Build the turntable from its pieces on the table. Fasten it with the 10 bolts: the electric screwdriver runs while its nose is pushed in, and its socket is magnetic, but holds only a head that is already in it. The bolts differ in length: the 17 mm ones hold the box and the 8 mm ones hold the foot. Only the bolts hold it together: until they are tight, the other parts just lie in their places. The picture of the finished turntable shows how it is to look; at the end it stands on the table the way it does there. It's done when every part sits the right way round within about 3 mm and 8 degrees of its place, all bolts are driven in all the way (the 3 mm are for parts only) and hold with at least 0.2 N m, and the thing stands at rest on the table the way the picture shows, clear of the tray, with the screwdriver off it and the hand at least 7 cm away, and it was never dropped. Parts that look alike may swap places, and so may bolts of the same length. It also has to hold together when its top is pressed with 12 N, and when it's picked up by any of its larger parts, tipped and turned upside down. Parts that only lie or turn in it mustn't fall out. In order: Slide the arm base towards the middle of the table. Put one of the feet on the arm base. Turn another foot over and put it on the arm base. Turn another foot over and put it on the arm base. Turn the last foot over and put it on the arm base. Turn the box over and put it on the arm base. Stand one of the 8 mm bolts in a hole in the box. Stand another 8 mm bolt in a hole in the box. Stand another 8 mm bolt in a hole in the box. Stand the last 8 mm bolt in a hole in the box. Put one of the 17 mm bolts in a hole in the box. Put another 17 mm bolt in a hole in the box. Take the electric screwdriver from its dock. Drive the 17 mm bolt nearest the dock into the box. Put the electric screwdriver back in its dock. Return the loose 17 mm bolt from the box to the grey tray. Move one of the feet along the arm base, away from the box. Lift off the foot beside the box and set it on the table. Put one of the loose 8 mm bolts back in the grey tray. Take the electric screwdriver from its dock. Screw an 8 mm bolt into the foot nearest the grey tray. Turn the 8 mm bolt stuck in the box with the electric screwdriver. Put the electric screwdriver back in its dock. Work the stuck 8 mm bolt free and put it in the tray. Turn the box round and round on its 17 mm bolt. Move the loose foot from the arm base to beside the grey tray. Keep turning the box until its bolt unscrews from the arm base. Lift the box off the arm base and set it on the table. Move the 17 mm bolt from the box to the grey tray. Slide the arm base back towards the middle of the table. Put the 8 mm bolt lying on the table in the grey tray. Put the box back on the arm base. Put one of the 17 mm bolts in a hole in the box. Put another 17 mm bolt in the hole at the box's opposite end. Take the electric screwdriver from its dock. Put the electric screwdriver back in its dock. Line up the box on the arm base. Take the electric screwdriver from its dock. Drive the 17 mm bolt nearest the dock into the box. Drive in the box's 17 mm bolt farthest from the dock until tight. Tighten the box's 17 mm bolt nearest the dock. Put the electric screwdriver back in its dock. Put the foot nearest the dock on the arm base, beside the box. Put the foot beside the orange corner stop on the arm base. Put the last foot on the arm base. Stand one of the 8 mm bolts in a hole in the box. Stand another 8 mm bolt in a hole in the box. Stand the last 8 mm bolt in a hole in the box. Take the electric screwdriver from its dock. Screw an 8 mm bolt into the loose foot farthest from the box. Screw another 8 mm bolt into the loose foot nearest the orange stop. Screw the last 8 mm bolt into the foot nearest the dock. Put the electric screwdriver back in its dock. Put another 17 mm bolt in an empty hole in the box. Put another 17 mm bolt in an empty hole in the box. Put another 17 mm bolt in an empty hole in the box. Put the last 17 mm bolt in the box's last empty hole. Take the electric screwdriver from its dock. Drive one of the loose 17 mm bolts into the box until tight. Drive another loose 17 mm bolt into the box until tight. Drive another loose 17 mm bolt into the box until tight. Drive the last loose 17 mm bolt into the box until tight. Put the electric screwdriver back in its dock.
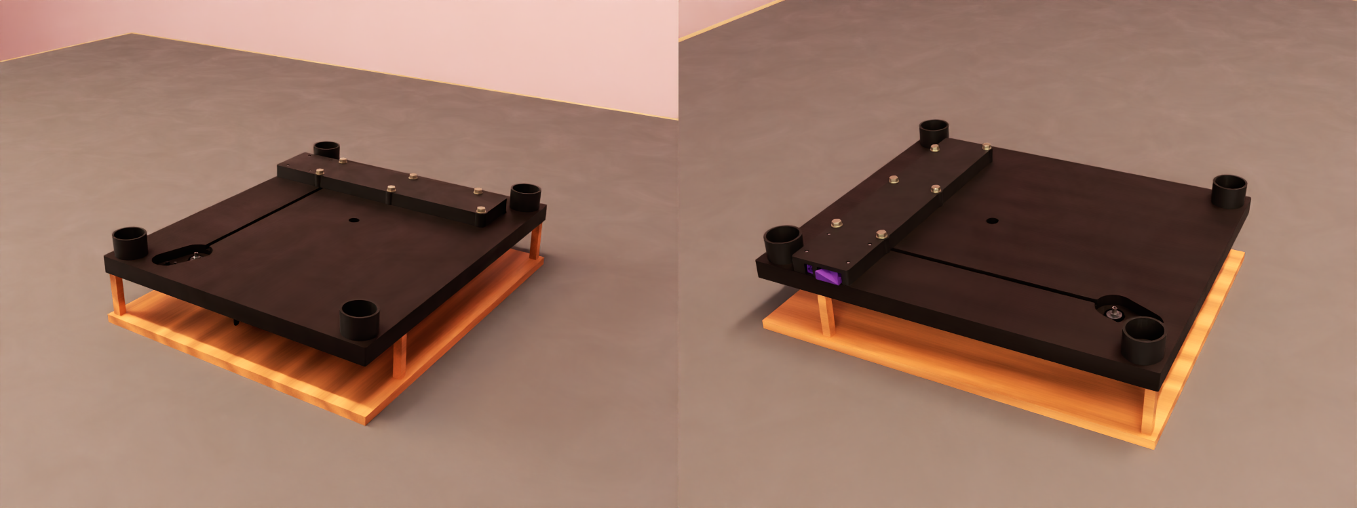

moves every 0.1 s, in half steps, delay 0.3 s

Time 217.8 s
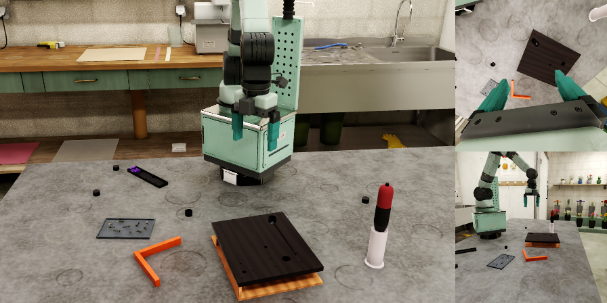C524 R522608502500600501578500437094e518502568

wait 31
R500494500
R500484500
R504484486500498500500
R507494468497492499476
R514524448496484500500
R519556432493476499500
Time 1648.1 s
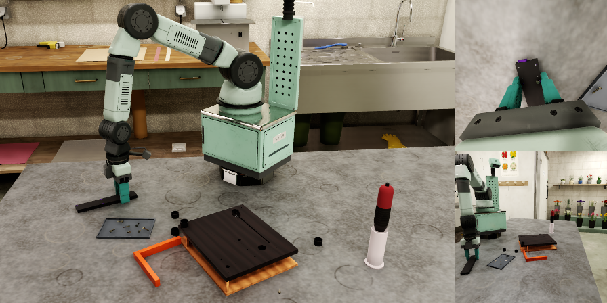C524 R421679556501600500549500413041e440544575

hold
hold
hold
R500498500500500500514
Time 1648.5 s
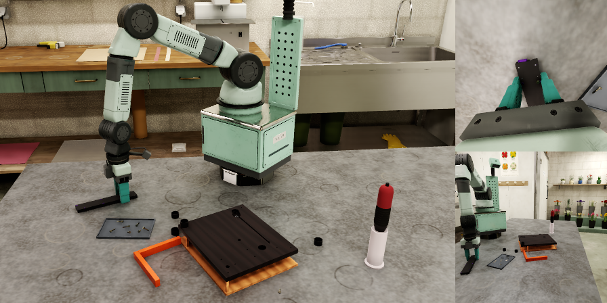C524 R421679557500600500549500413041e440544575

hold
hold
hold
hold
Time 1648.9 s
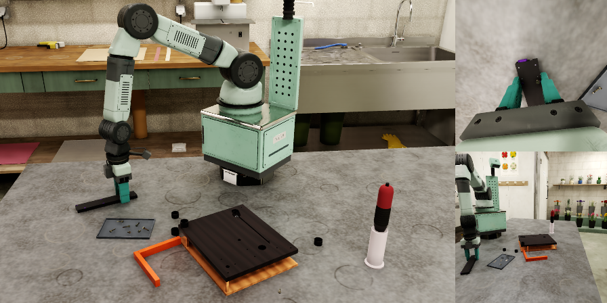C524 R421679557501600500549500413046e440543575

hold
hold
R500496500
R500492500
R500484500
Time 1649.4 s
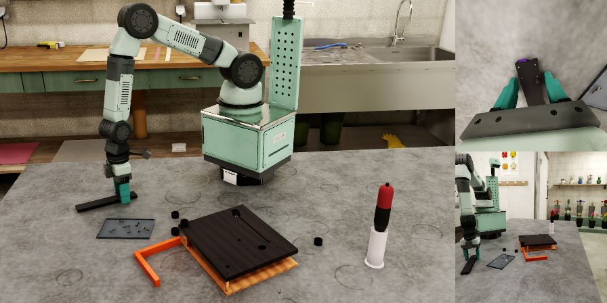C524 R421679557501600500549500413055e440543575

R500480500
R500484500
R500490500
R501482493
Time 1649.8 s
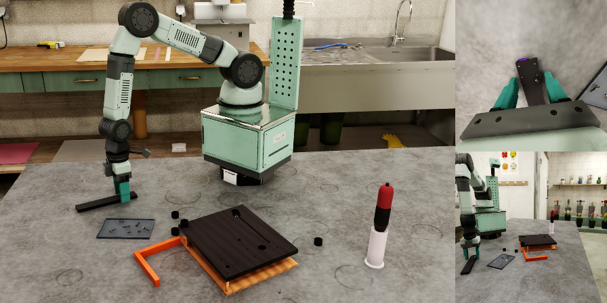C524 R421677557500600500549500413055e441541576

R501474486500500500467
R502476483
R502484483
hold
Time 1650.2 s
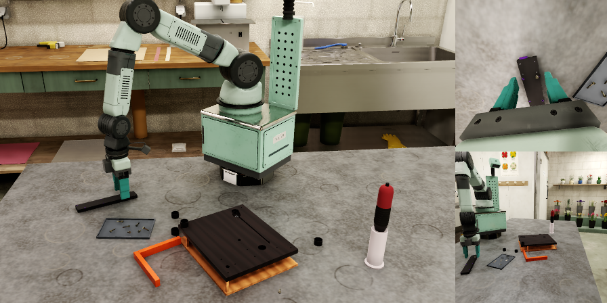C524 R421672555500600500549500413055e443538577

hold
hold
hold
R500498500
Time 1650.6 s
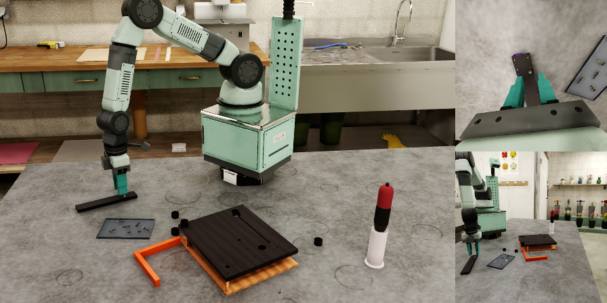C524 R421670553500600500549500413022e444537576

hold
R500500500
hold
hold
hold
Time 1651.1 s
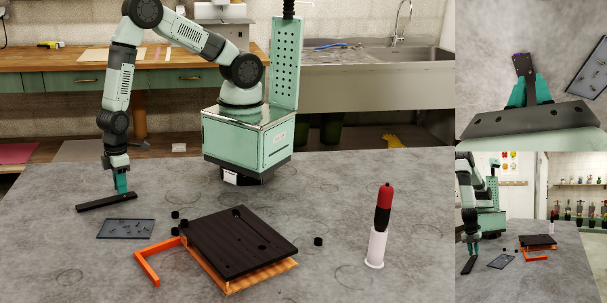C524 R421670553500600500549500413022e444537576

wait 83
R500502500500500500489
R503508498500504500500
R507518496500506500500
R505520497
R503518498500502500500
R500510500
R500506500
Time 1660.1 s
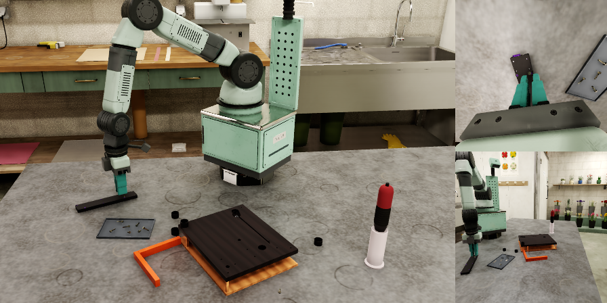C524 R422673553501600500546500411011e444539574

hold
R500502500
hold
hold
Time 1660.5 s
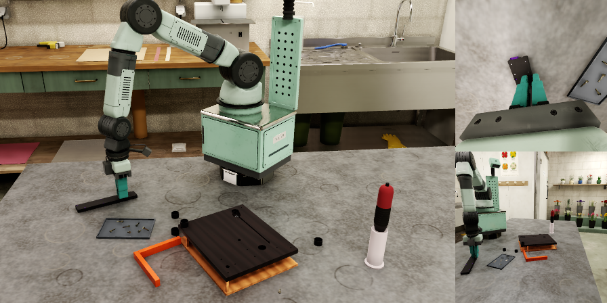C524 R422675553500600501546500411011e443540574

hold
hold
hold
hold
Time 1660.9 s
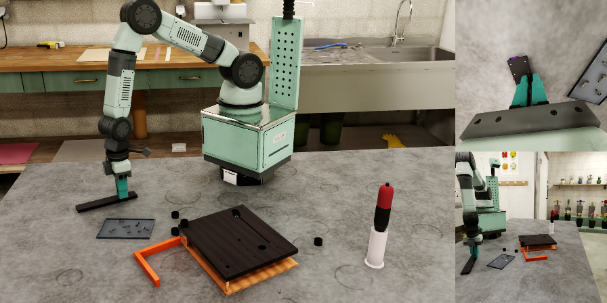C524 R422675553500600501546500411011e443540573

hold
hold
R500500500
hold
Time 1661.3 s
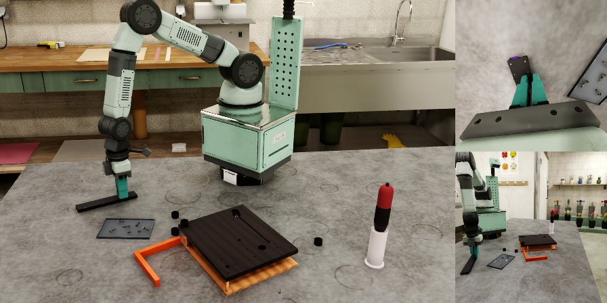C524 R422675553500600501546500411011e443540573

hold
hold
hold
hold
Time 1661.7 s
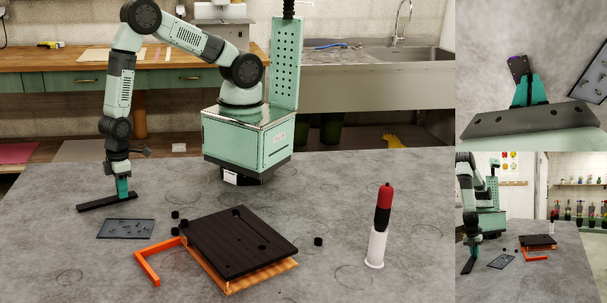C524 R422675553500600501546500411011e443540573

hold
hold
hold
hold
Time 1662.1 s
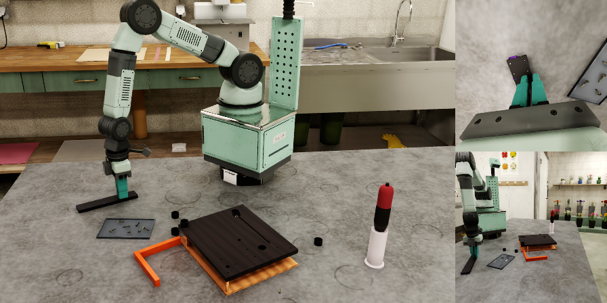C524 R422675553500600501546500411011e443540573

hold
hold
hold
hold
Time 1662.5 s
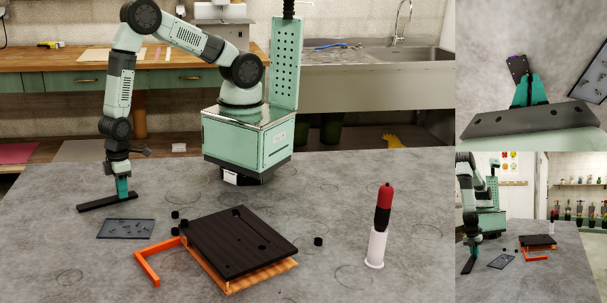C524 R422675553500600501546500411011e443540573

hold
hold
hold
hold
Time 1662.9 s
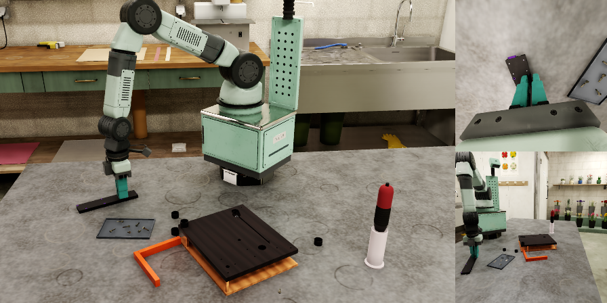C524 R422675553500600501546500411011e443540573

hold
hold
hold
hold
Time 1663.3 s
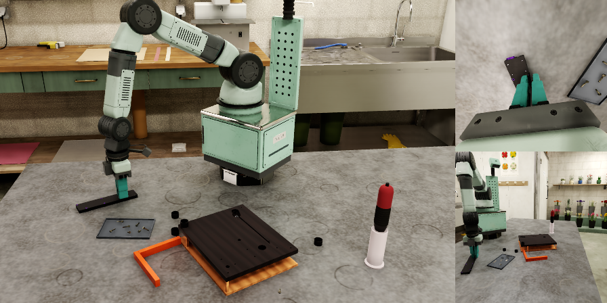C524 R422675553500600501546500411011e443540573

hold
hold
hold
hold
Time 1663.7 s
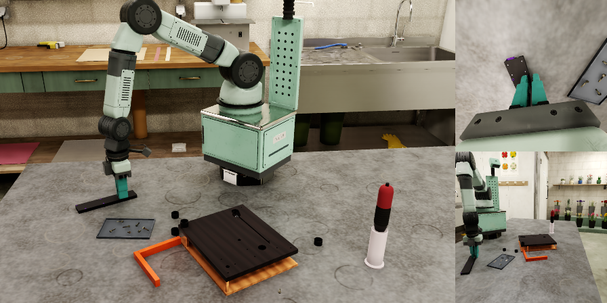C524 R422675553500600500546500411011e443540573

hold
hold
hold
hold
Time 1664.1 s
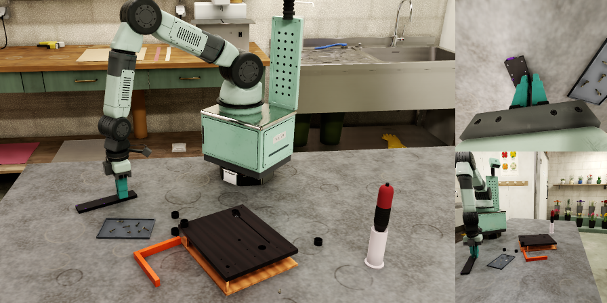C524 R422675553500600501546500411011e443540573

hold
hold
hold
hold
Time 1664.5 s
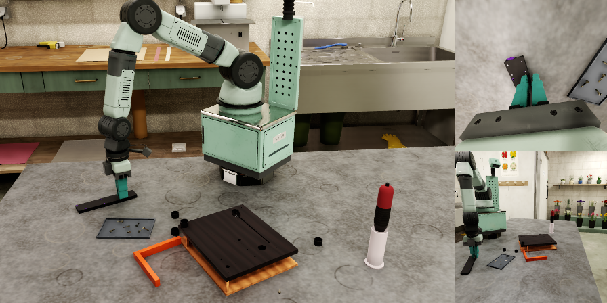C524 R422675553500600500546500411011e443540573

hold
hold
hold
hold
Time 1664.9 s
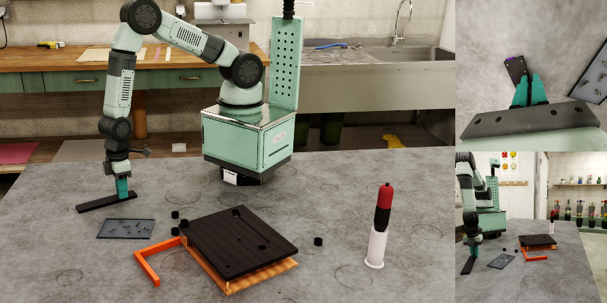C524 R422675553500600500546500411011e443540573

hold
hold
hold
hold
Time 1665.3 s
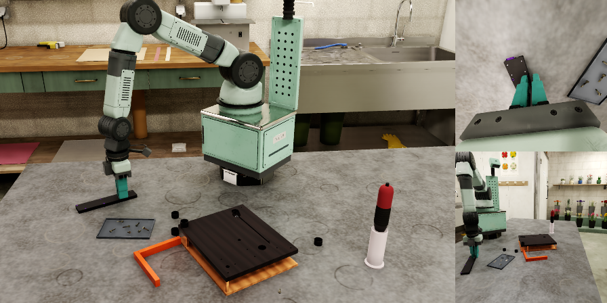C524 R422675553500600500546500411011e443540573

hold
hold
hold
hold
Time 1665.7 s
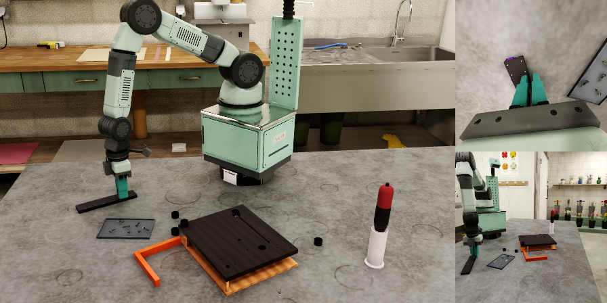C524 R422675553500600500546500411011e443540573

hold
hold
hold
hold
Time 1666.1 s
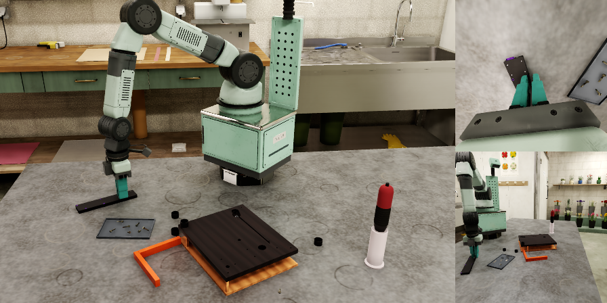C524 R422675553500600500546500411011e443540573

hold
hold
hold
hold
